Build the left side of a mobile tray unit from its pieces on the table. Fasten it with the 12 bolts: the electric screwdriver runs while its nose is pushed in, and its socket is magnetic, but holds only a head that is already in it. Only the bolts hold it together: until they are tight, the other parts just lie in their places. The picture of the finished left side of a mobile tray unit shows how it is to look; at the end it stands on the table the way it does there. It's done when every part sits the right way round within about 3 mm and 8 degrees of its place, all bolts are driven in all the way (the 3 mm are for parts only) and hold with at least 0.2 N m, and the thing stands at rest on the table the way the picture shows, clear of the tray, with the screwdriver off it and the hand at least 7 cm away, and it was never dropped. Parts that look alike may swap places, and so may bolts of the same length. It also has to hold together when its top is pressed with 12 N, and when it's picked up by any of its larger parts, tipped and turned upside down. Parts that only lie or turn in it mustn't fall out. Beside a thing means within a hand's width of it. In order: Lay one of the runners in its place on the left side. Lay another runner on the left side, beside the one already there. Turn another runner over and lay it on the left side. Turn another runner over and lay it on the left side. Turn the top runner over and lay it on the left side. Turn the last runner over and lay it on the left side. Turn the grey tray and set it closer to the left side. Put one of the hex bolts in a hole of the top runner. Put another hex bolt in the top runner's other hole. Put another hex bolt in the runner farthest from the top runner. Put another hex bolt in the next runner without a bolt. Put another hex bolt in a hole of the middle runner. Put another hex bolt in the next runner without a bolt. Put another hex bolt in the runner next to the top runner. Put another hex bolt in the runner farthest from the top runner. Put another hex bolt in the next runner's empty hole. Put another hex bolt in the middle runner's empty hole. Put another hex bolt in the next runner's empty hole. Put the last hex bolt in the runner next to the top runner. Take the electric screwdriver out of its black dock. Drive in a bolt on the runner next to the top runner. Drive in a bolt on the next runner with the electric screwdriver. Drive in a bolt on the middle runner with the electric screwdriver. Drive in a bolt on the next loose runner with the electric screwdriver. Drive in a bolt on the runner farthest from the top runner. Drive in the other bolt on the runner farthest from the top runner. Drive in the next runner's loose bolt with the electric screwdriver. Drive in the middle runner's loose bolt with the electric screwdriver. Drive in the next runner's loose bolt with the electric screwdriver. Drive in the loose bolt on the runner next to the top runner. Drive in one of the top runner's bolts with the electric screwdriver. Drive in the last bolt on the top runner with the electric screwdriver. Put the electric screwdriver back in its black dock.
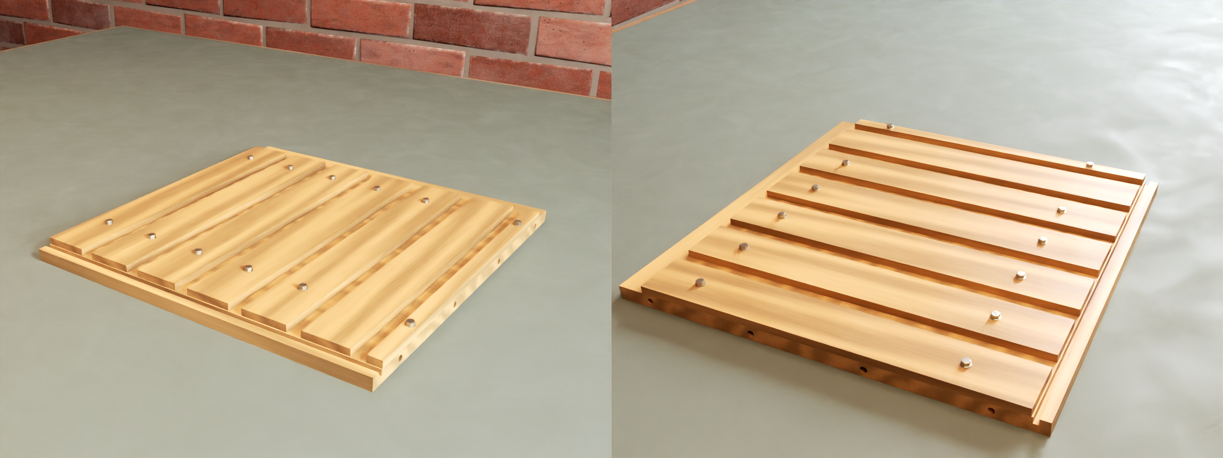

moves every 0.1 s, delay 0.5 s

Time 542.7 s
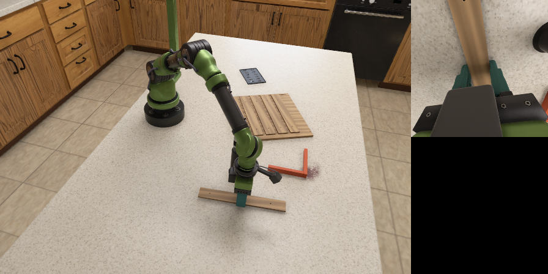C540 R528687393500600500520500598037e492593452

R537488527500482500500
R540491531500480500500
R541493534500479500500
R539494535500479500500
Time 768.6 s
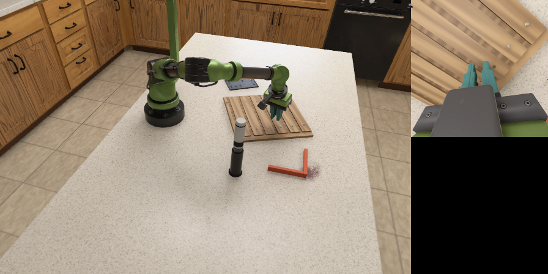C540 R570677492512598516582500443014e496600449

R484499548481486507500
R484501548481486506500
R486501548481486505500
R488500549481486504500
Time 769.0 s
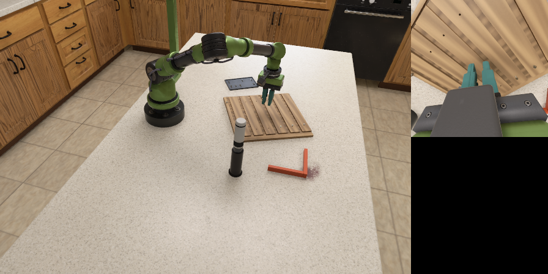C540 R563675513497600491592500462014e509592469

R488501550480486502500e509512571
R487503551480485501500
R487505550480485501500
R489505549480486500500
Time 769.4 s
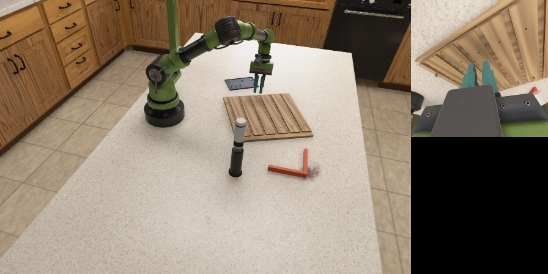C540 R556675533493592462598500481014e519591496

R490507547481487498500
R491511544483487497500
R492512537486489498500
R494512528490492498500e483529534
